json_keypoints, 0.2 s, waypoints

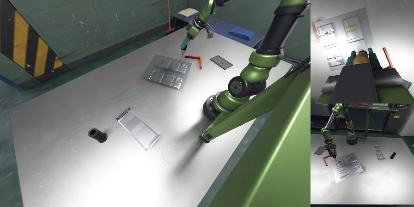R 415 -132 164, 38 14 -91, 39 -92 2, 37. Camera 31 455 531, 39 -35 -85, -66 -75 0
{"arm": {"points": [369.0, -149.4, 273.8, 404.1, -105.7, 163.8, 426.3, -158.7, 164.9]}}

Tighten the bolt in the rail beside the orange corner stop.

{"arm": {"points": [371.6, -143.4, 275.4, 407.1, -106.8, 164.1, 425.4, -150.6, 165.7]}}
